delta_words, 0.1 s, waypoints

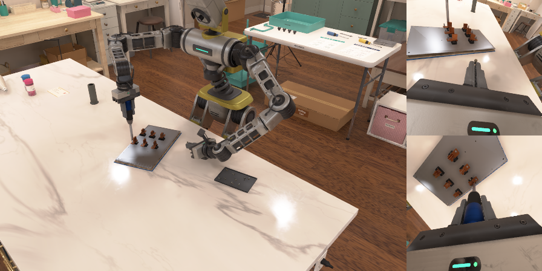R -330 753 1343, 0 100 -1, -71 0 -71, 31. L -62 862 1250, -64 33 69, 73 0 68, 2. Base. Camera 1683, 0 54 84, 100 0 0

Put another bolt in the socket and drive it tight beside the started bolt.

R left 1 down 6 tipaway 0 close 31 L right 0 close 2 B500500500
